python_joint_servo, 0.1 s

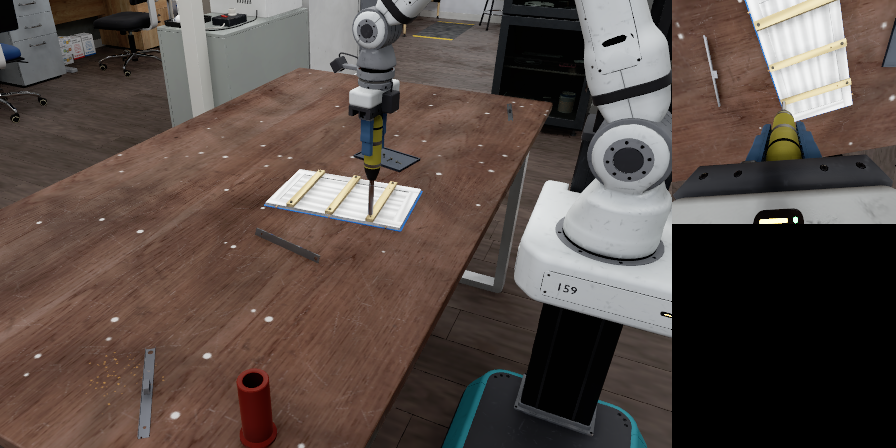R joints 95 19 117 0 44 2, 17 -445 177, 0 0 -100, -99 12 0, 34. Torso joints 463. Base. Camera 968 -45 603, -77 -39 -51, -45 89 0
arm.servo_j([1.665, 0.324, 2.049, -0.006, 0.774, 0.029])
arm.gripper.move(0.034)
torso.move(0.463)
base.move(0.000, 0.000, 0.000)

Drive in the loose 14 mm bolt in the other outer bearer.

arm.servo_j([1.666, 0.326, 2.051, -0.006, 0.770, 0.028])
arm.gripper.move(0.001)
